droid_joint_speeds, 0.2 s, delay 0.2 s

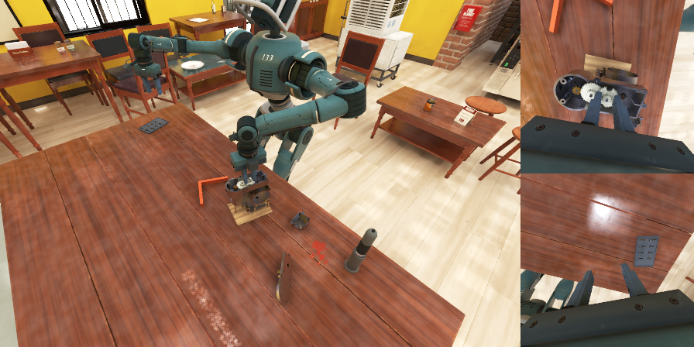R joints 84 59 -67 95 -91 108 6, 470 -340 276, 0 0 -100, 49 -87 0, 50. L joints 113 60 -124 104 -81 75 -68, 443 320 173, -1 0 -100, -96 29 1, 21. Torso joints 385. Base. Camera 806 777 766, -48 -53 -70, -74 67 1

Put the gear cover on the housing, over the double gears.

[0.00, 0.00, 0.00, -0.01, 0.00, 0.00, 0.00, 0.54, 0.11, -0.11, 0.10, -0.07, 0.11, 0.24, -0.06, 0.81, 0.000, 0.000, 0.000, 0.00]
